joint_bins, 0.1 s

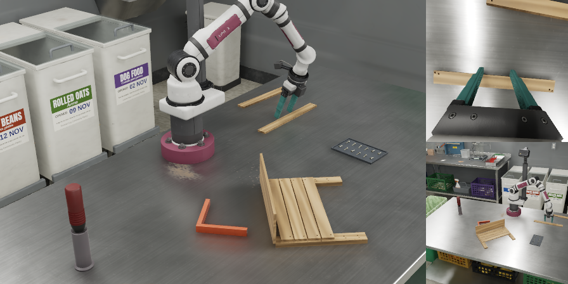R joints -68 50 95 13 53 34, 78 403 21, -35 1 -94, 3 100 0, 60. Camera 1293 -1259 952, -61 65 -45, 74 67 -3

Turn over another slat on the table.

127 123 133 125 127 124 192
